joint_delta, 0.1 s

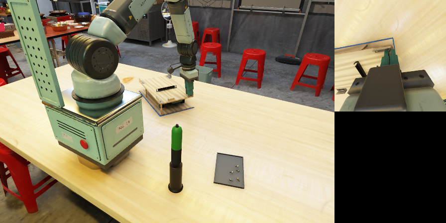R joints 12 48 3 108 -12 19 33, 472 -117 90, 7 -5 -100, -53 -85 0, 6. Camera -430 -567 579, 72 46 -51, 54 -84 -1

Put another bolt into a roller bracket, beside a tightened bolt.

R499506499499500494501494
